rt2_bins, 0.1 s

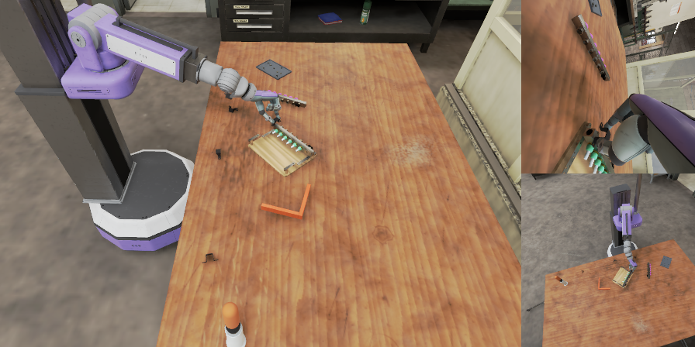R 684 -144 821, 44 -42 -79, 73 68 4, 0, tips 15 34 122, 15 64 122, 7 33 70, -8 29 64, -17 31 56. Base. Camera 660 -1154 1655, -2 66 -75, 100 3 0

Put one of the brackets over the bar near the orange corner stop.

0 128 128 128 128 129 127 255 128 128 128 128 128 128 128 128 128 128 128 128 128 128 128 128 128 128
